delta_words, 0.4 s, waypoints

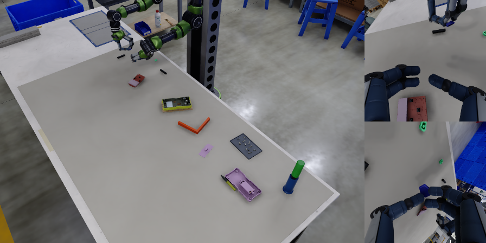R -359 1144 1766, 64 70 -32, 75 -65 7, 3, tips 0 -11 130, 12 14 131, -12 5 129. L -306 1136 1632, -68 65 33, 68 38 63, 14, tips 0 14 122, 12 -17 127, -12 -17 127. Base. Camera 1995, 0 73 69, 100 0 0

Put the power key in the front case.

R left 4 up 11 away 15 tipnear 8 cw 2 tipright 17 close 3t500505497i500492496m500500500 L up 3 away 67 tipaway 9 cw 1 tipleft 17 open 15t500509507i500494504m500494504 B500500500
